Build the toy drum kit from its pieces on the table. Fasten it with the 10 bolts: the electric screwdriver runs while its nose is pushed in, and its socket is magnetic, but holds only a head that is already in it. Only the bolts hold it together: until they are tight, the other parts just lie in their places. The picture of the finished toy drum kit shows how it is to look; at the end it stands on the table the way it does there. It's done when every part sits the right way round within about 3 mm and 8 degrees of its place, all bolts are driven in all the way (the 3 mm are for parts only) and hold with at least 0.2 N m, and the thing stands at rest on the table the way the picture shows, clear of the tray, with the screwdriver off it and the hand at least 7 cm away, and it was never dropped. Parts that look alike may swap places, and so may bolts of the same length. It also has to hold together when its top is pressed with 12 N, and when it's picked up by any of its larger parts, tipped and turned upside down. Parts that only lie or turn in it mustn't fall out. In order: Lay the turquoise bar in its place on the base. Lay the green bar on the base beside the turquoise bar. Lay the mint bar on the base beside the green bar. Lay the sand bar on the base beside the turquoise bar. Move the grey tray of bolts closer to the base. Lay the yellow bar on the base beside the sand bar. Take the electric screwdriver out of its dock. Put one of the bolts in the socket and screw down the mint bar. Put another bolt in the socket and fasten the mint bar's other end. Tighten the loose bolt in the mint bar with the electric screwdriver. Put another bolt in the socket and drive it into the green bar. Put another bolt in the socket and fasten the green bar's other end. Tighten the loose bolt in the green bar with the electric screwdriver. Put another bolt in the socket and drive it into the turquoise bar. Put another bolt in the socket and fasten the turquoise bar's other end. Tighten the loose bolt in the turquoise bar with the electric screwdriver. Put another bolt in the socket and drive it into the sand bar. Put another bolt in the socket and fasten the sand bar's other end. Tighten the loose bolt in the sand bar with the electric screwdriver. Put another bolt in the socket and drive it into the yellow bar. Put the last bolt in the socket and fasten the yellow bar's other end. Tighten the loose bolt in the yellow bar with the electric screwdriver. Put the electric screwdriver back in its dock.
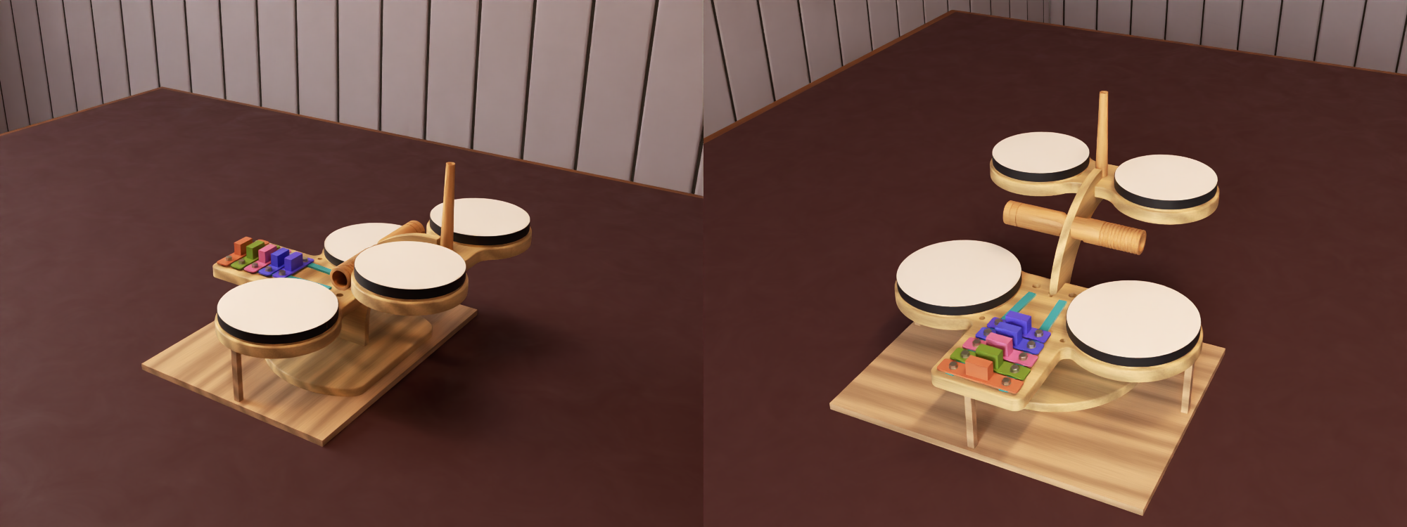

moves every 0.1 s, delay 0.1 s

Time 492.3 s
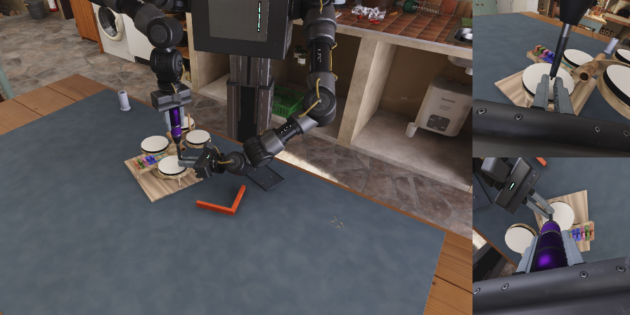C538 R451645473500600500418500442035e406544502 L451680473408523533534500594010e565627476

R494488503
R487491506
R477497509 L500501500
R469501511 L499503500
R465502513 L499504501
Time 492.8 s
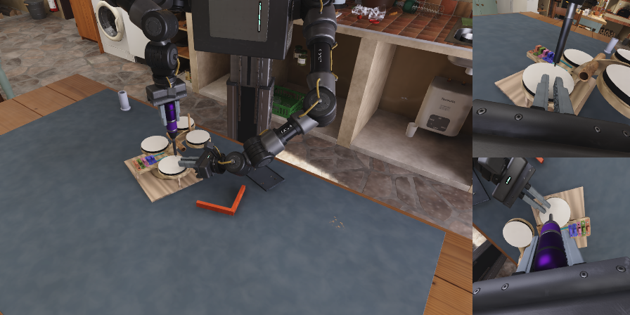C538 R445641476500600500418500442035e399542507 L452680473408523533534500594010e565627476

R464501513 L499504501
R465501512500499500500e472498519 L500503501
R466502511 L500503501
R470503510 L500504501
R474505510 L500504501
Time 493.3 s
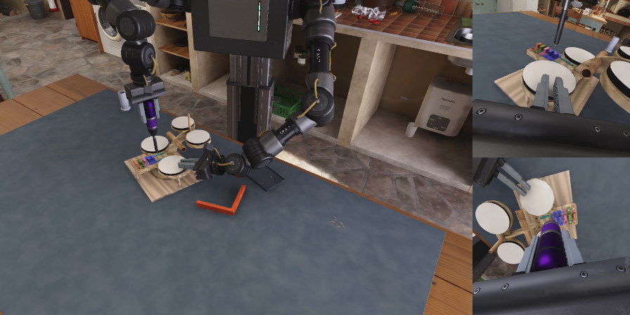C538 R427643482500600500419500442035e385542516 L451682473408523533534500594010e564628477

R476506509 L500503500
R477508508
R479508507
R483507505e485513511
R489504503
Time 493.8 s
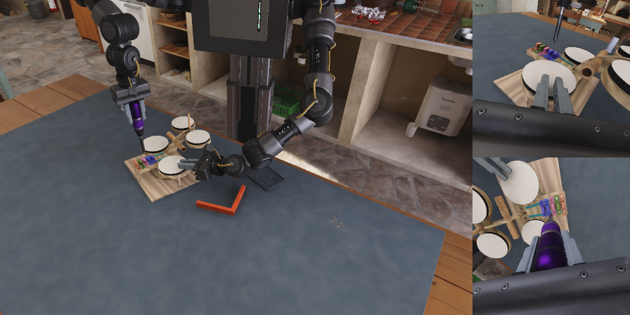C538 R415647486500600500419500442035e376546522 L451682473408522533534500594010e563628477

hold
hold
R501499500
hold
hold
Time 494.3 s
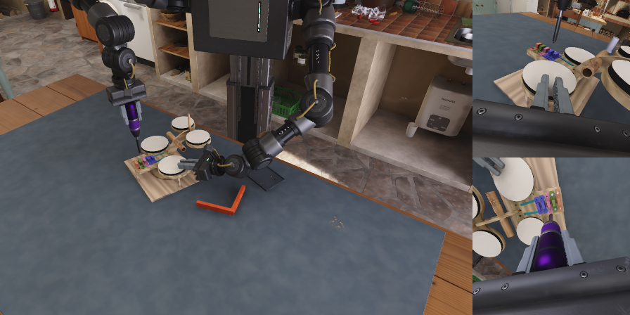C538 R414648486500600500419500442035e375548523 L451682473408522533534500594010e564629477

hold
hold
hold
hold
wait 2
R502501498
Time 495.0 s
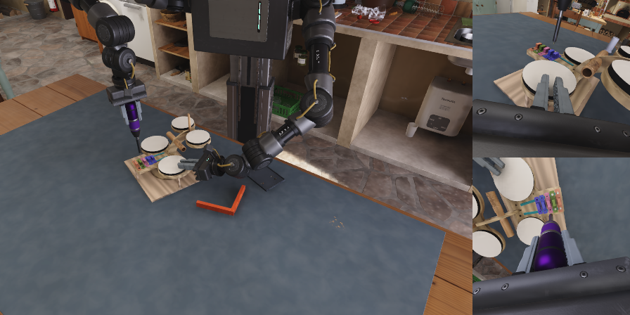C538 R414648486500600500419500442035e375548523 L451682473408522533534500594010e564629477

R504505494
R505507493
R503507496
R501505499
R500503501
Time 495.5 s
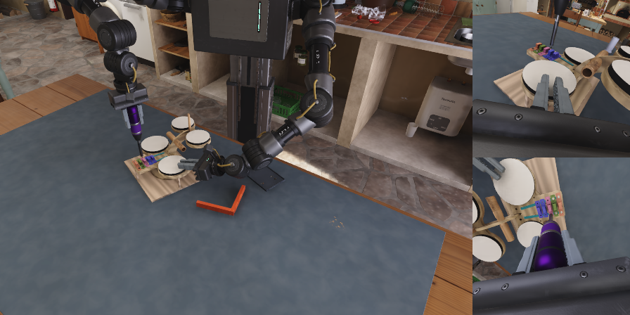C538 R415651484500600500419500442035e377550520 L451682473408522533534500594010e564629477

R500501501
R500502500
hold
hold
hold
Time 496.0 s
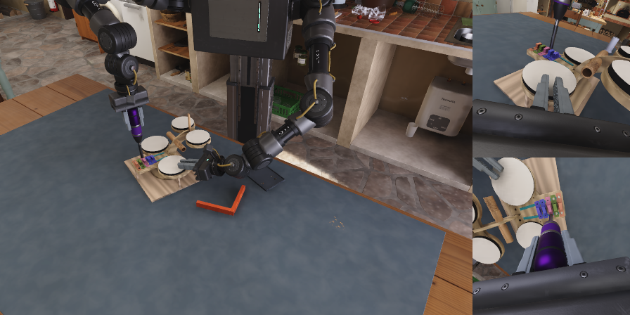C538 R415652485500600500419500442035e377551520 L451682473408522533534500594010e564629477

hold
hold
R500499500
hold
hold
R500500500
R500501500
R500501500
R500501500
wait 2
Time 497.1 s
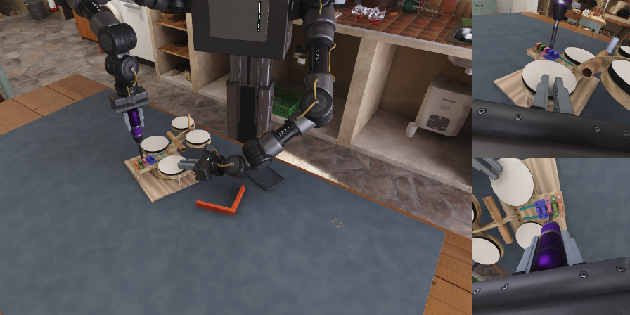C538 R415653485500600500419500442035e377552520 L451682473408522533534500594010e564629477

hold
hold
hold
hold
hold
R500500500
hold
hold
R500500500
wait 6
R500501500
R500503499
R500504499
R500504499
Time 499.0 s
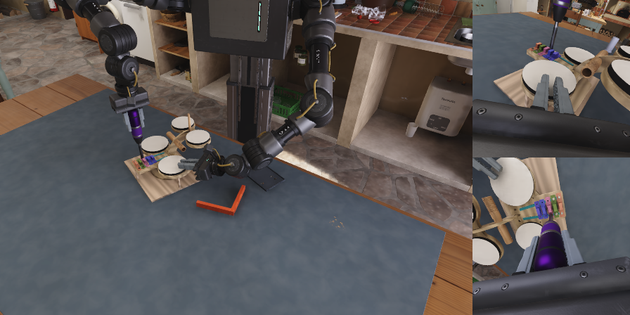C538 R415654485500600500419500442035e377552520 L451682473408522533534500594010e564629477

hold
R500503500
hold
hold
hold
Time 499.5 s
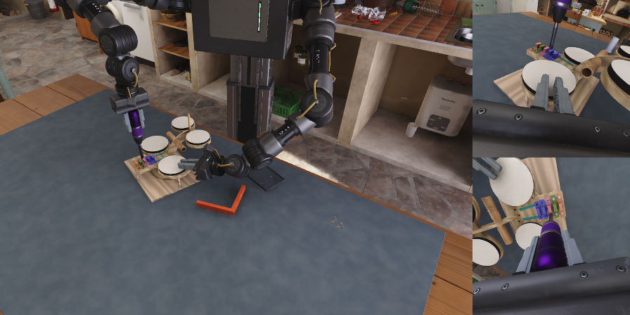C538 R415654485500600500419500442035e377552520 L451682473408522533534500594010e564629477

hold
hold
hold
hold
hold
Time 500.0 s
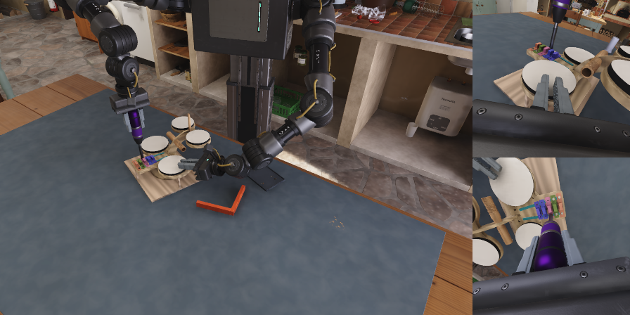C538 R415654485500600500419500442035e377552520 L451682473408522533534500594010e564629477

hold
hold
hold
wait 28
R500500500
R500497500
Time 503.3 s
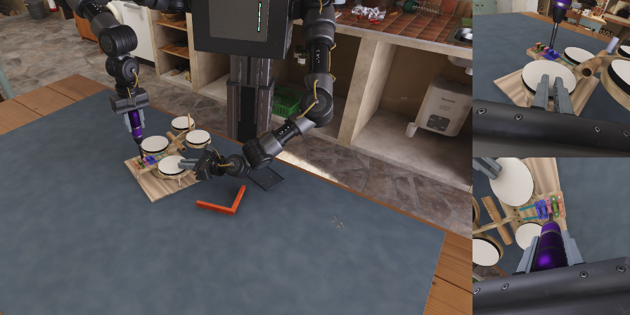C538 R415654485500600500419500442035e377552520 L451682473408522533534500594010e564629477

R500493500
R500489499
R500482499
R501479500500501500500 L502502500
R506483499500506500500 L507497498
